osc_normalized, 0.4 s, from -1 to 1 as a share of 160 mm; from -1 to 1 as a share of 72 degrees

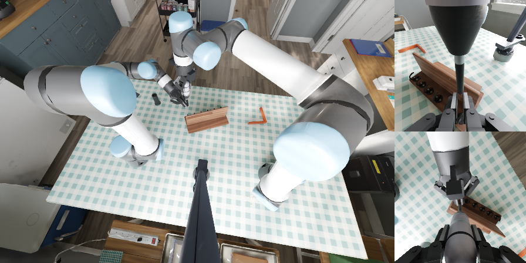R 375 136 334, 2 2 -100, 80 -60 0, 35. L 388 161 174, -41 -72 -56, -86 50 -1, 9. Camera -100 9 842, 42 6 -91, 15 -99 0

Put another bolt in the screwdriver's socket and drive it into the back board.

[0.004, -0.009, 0.003, 0.000, 0.000, 0.000, 0.38, 0.009, 0.024, 0.010, 0.003, 0.004, 0.004, 0.77]
